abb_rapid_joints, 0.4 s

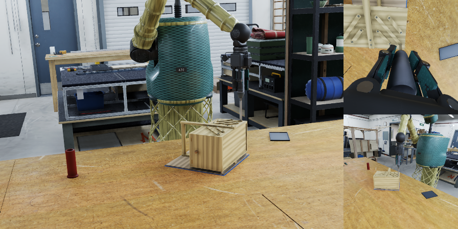R joints 137 -14 39 85 -21 -54 7, 703 237 319, 0 0 -100, -69 72 0, 31. Torso joints 673. Base. Camera 2517 -99 626, -97 1 -22, 3 100 -5
MoveAbsJ [136.7,-14.2,38.9,85.2,-21.0,-54.3,6.8], vmax, fine, tool0;
g_MoveTo 31.2;
Set_torso [672.7];
Set_base [0.0,0.0,0.0];

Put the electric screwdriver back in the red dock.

MoveAbsJ [137.4,-11.7,38.7,86.4,-21.7,-54.9,5.6], vmax, fine, tool0;
g_MoveTo 22.8;
